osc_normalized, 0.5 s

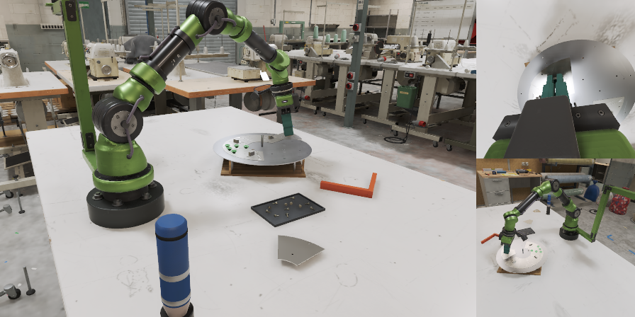R 543 72 93, 17 -11 -98, -56 -83 0, 7. Camera -172 -743 401, 51 79 -35, 84 -54 1

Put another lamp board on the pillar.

[0.002, 0.001, -0.022, 0.000, 0.000, 0.000, 1.00]
